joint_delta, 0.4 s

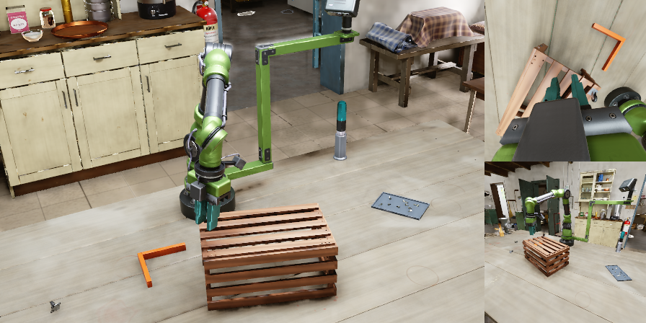R joints -17 18 -41 98 -18 82 15, 369 -140 202, -6 -10 -99, -90 -43 10, 25. Camera 1514 -548 981, -81 36 -46, 42 90 -4

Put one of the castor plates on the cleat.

R624553542471512396200496
